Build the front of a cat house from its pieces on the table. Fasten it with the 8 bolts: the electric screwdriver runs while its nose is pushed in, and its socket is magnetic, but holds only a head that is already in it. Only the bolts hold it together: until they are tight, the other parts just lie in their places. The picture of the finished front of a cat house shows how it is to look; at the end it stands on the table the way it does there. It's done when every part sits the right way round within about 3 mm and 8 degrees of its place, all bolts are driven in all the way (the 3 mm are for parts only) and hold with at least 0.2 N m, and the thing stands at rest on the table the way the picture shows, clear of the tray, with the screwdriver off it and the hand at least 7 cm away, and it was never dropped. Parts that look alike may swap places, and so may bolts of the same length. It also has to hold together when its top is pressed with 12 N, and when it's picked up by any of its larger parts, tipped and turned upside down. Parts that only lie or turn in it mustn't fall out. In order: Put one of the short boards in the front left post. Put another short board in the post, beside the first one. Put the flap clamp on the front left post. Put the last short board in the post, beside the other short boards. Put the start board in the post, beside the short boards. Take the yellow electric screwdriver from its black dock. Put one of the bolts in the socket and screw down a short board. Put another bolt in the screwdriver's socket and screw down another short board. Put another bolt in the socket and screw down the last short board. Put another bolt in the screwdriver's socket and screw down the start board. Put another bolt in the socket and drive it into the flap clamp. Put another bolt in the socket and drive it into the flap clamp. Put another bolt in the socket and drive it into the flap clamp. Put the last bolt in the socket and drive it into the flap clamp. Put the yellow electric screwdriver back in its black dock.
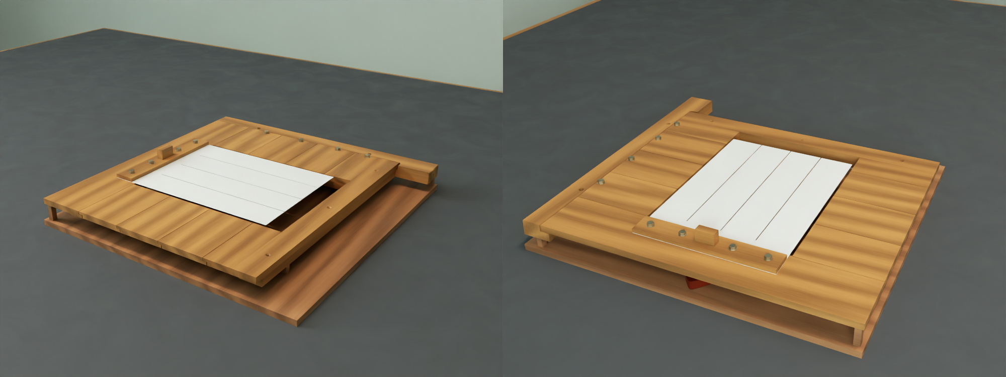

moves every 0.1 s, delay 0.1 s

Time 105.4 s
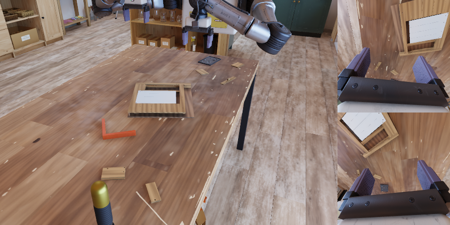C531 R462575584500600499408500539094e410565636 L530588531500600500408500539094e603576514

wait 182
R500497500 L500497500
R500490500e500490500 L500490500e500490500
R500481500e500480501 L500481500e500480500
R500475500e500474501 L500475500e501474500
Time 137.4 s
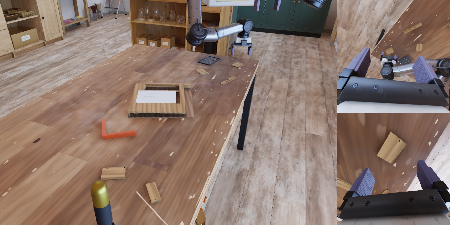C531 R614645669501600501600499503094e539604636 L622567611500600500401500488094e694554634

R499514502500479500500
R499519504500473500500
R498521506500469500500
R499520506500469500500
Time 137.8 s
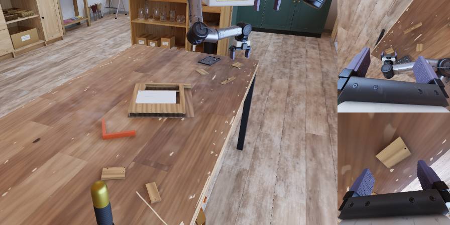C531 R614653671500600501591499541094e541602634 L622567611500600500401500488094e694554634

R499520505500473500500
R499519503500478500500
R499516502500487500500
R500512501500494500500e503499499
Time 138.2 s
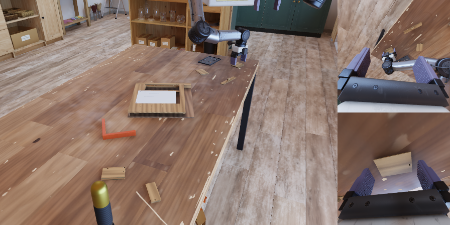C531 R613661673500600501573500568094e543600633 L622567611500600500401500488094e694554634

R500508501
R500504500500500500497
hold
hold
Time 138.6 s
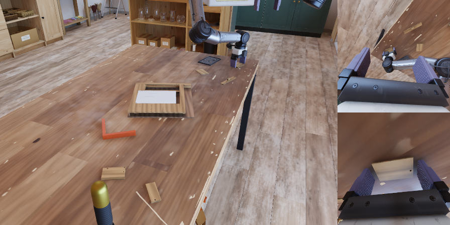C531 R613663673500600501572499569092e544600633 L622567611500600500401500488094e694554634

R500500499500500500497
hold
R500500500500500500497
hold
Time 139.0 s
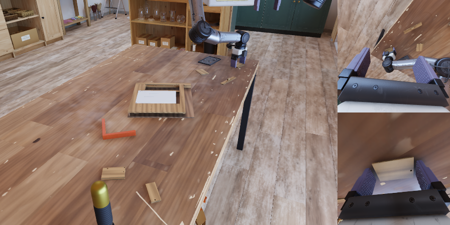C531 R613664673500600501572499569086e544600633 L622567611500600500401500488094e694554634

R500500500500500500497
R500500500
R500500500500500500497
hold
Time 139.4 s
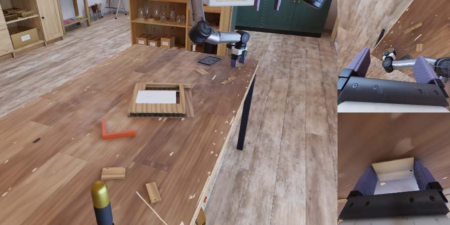C531 R613664673500600501572499569080e544600633 L622567611500600500401500488094e694554634

R500500500500500500497
hold
R500500500500500500497
hold
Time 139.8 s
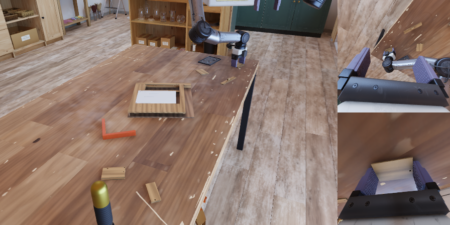C531 R613664673500600501572499569076e544600633 L622567611500600500401500488094e694554634

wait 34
R500498500
R501495500
R498489497
R494482494500499500500
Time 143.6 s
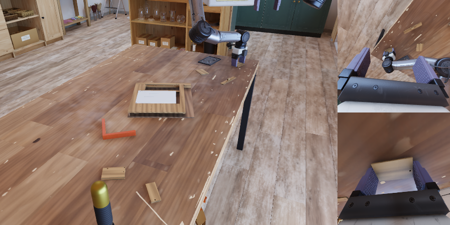C531 R613661672500600501572499569076e543599632 L623567612500600500401500488094e694554634

R484478488500498500500
R475478482500496500500
R467481477500495500500
R464484475501494500500e460473485
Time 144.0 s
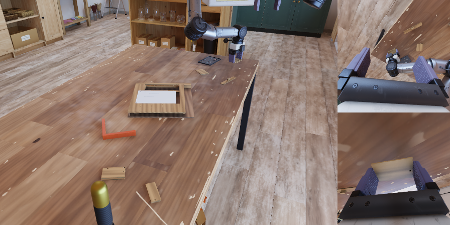C531 R603652665500600501568499573076e532592626 L623567611500600500401500488094e694554634

R462486474501493500500
R460486473500493500500
R460486473500494500500
R460486472500494501500e456466498
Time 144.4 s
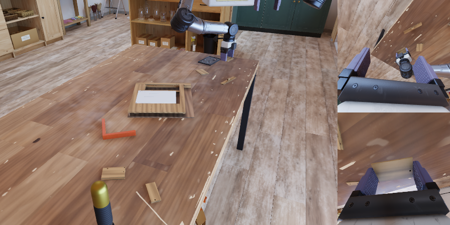C531 R586645653501600501560498580076e512579622 L622567611500600500401500488094e694554634

R459486471500493501500
R457487471500493500500
R457489471500494500500
R459491471500494500500e460470514
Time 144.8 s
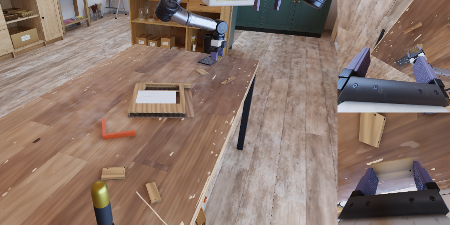C531 R568640640500600501552499585076e492564625 L622567611500600500401500488094e694554634

R461494471500493500500
R460495471500493500500
R459497471500494501500
R458497470500494501500e474480519
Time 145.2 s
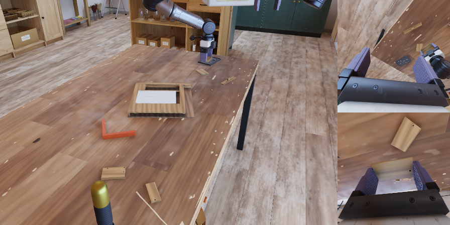C531 R550637627500600501543499590076e477554633 L622567612500600500401500488094e694554634

R459497469500493500500
R459498470500493500500
R460500472500493500500
R460502473500493500500
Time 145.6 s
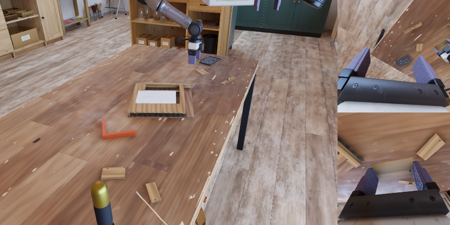C531 R532637613500600501533499594076e468548641 L622567611500600500401500488094e694554634

R460502472500493501500
R459502473500493501500e492493509
R459502474500493500500
R460504474500493500500
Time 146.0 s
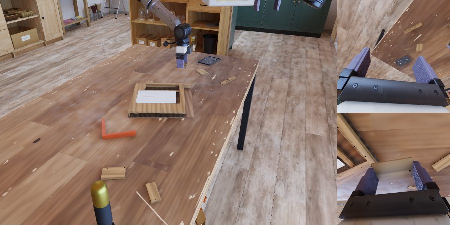C531 R514638601500600501523499597076e464545646 L622567611500600500401500488094e694554634

R460505473500494500500
R459507471500494500500
R458509470499493500500
R459511470499493501500
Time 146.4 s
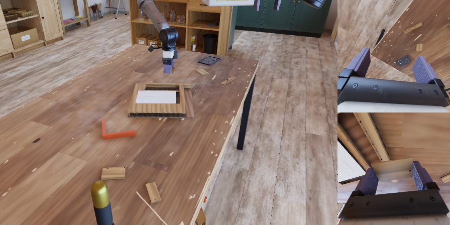C531 R496641588500600501513499599076e464547646 L622567611500600500401500488094e694554634

R460512471500493501500
R463512472500493500500e513510486
R469515477500495500500
R478520483499496501500
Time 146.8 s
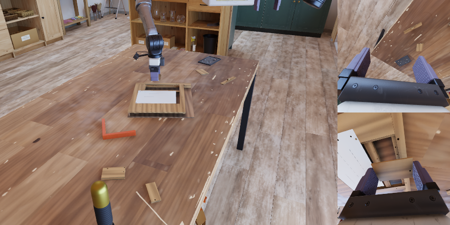C531 R480646576500600501504499600076e469552641 L622567611500600500401500488094e694554634

R488520491
R495515497500499500500
R498508500
R500503500
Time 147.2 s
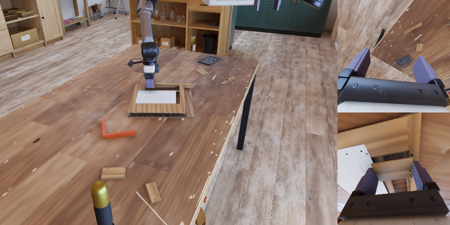C531 R476653574499600501502499600076e472557638 L622567611500600500401500488094e694554634

hold
hold
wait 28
R499503499
R498506498499499500500
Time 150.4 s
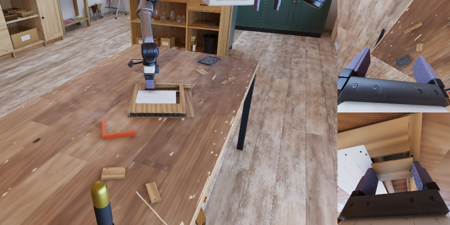C531 R476653574499600501502499600076e473558638 L622567611500600500401500488094e694554634

R499507498
R499506499
R500504500
R500502500
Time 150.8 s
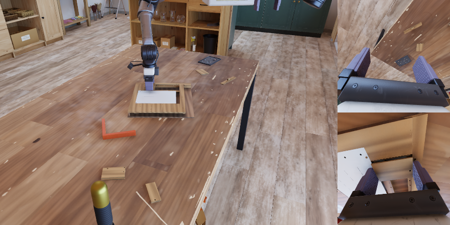C531 R476656573499600500501500600076e474560638 L622567611500600500401500488094e694554634

R500501500
R500501501
R500501501
R499501501
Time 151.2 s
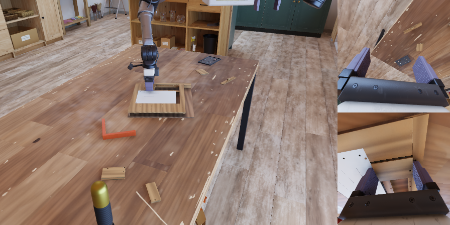C531 R476656573499600500501500600076e474560638 L622567611500600500401500488094e694554634

R499501500
R499501500
hold
R500501500500500500509
hold
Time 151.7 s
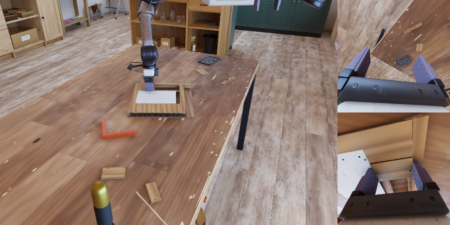C531 R475657573499600500501500600076e474560638 L622567611500600500401500488094e694554634

hold
R500501501
hold
hold
hold
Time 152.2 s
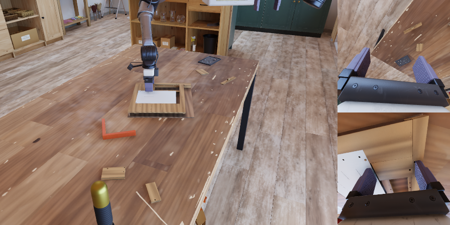C531 R475657573499600500501500600085e474560638 L622567611500600500401500488094e694554634

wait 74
R500499500 L499501501500501500500
R500495500 L495506503500505500500e500496499
R501489500 L489513505500510500500e500491498
R503480502 L481522507500517500500e498486496
R508472506e486478508 L475530510500523500500e493483495
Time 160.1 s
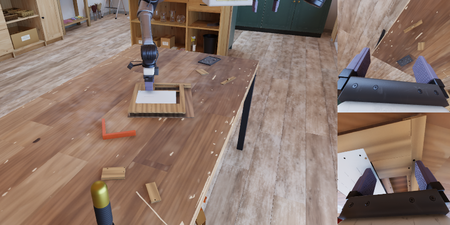C531 R476653573499600500501500600085e471557639 L619571613500600500400500499094e694550633

R517468513 L472535513500527500500e488487493
R526467517 L471536514500528501500
R531468522 L471537515500528501500e478515494
R533467523 L471537516500529500500
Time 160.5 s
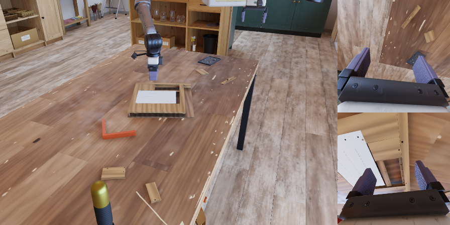C531 R484639580499600500501500600085e464546646 L607587619500600500408500539094e686551630

R533467524 L471538516500529500500
R533467525 L471539516500528500500
R532467525 L471537515500528500500
R533467525 L470537513500529501500
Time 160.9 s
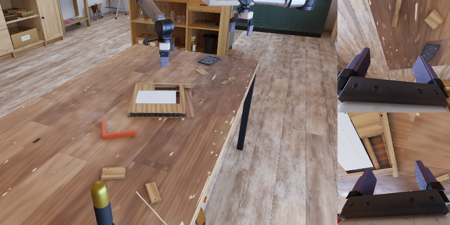C531 R499625591499600500501500600085e459540652 L594604626501600500433501575094e674559628

R533469525 L470537512500528501500e471522501
R533471524e498490504 L471537513500528500500
R533471523 L472536515500528500500
R533470521 L472535514500528500500
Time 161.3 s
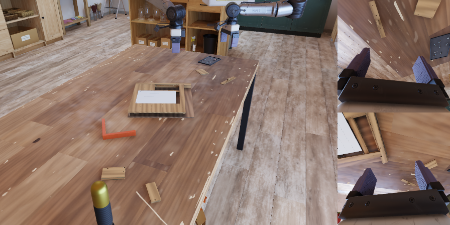C531 R513611602499600500501500600085e457536655 L581620631500600500472500596094e661568629

R532470521 L472536514500528500500
R529471519 L472536514500528501500
R521478515500499500500 L472536514500527501500
R514487510 L475533513499525500500
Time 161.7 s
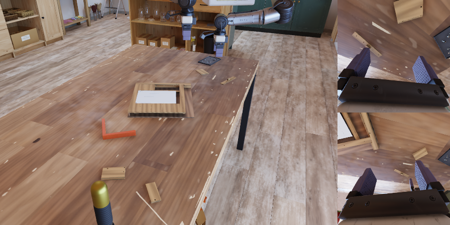C531 R526598610499600500501500600085e458533653 L569637637500600500514500599094e647575632

R506494505 L481524509499518500500
L488514505500511501500
L496506502500505501500
L499502500
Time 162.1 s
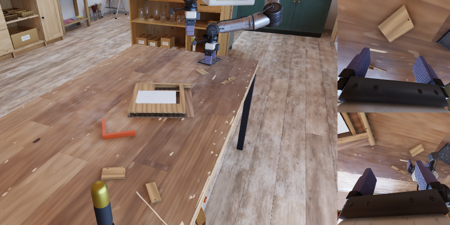C531 R528596612499600500500500600085e459532652 L562646641500600499538501592094e640578634

L500500500500500500500
hold
hold
hold
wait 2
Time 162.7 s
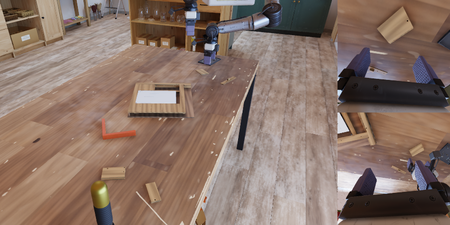C531 R528596612499600500500500600085e459532652 L562646641500600499538501592094e640578634

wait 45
L498503501500496500500
L496506502500491500500
L492511503500483500500
L490515503500475500500
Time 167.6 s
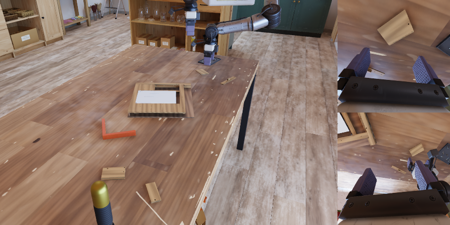C531 R528596612499600500500500600085e459532652 L560649641500600499525501597094e638581636

L488518504500470500500
L486518505500467500500
L486518505500469500500e486517513
Re501496499 L488519503500474500500
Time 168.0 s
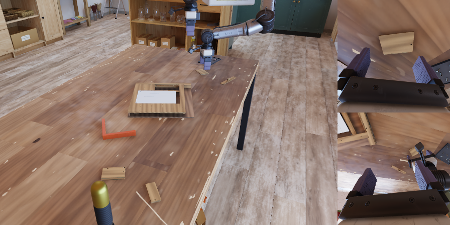C531 R528596612499600500500500600085e459533652 L554657643500600500478500598094e633589642

L492517502500482500500
L496514502500490500500
L499511502500496500500
L500506501500499500497
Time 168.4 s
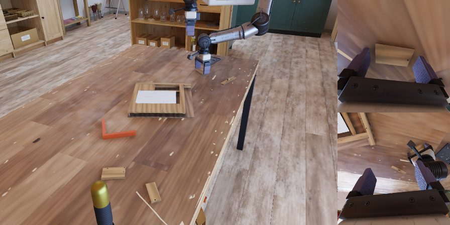C531 R528596612499600500500500600085e459531652 L551663644501600500460500592094e629593646

L501503499
hold
hold
L500500500500500500497
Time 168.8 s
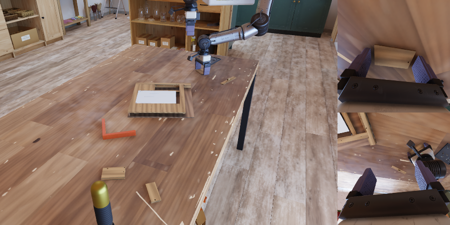C531 R528596612499600500500500600085e459531652 L551664644501600500460500592091e629593647

hold
L500499500500500500497
hold
L500500500500500500497
